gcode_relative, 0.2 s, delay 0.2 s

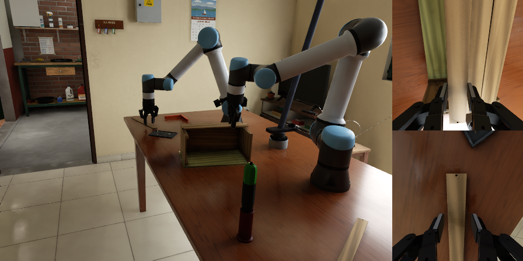R 584 -577 39, 0 0 -100, 95 30 0, 46. L 328 61 188, -5 -18 -98, -20 -96 18, 31. Camera 963 1176 561, -36 -88 -31, -93 37 2

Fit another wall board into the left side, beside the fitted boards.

T2 G91 G1 X1.2 Y-0.6 Z-2.5 A0.0 B0.0 C0.0 S20.9
